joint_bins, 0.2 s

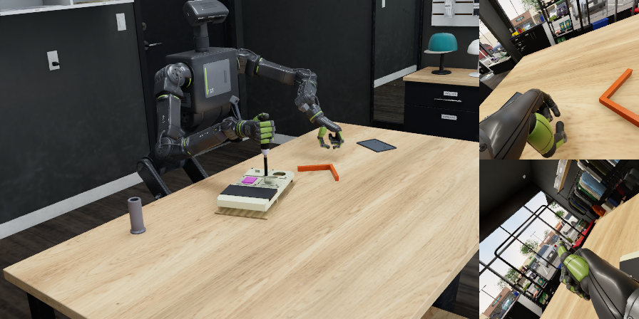R joints 25 31 -14 99 -19 -29 139, 656 -297 243, 86 51 9, 50 -86 9, 0, tips 54 100 77, 22 32 65, 5 28 63, -11 27 62, -28 38 71. L joints 72 25 -85 85 33 -71 96, 616 76 40, 15 -21 -97, -92 -39 -5, 2, tips 17 -35 106, 18 -60 108, 7 -44 74, -10 -40 66, -21 -39 60. Torso joints 337. Base. Camera 1712 -1724 731, -62 71 -32, 76 64 -6

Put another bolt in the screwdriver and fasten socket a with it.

128 128 128 128 128 128 128 0 128 128 128 128 128 128 128 128 128 128 128 128 128 128 128 127 142 131 129 128 126 123 5 128 128 128 128 128 128 128 128 128 128 128 128 128 128 128 128 128 128 128
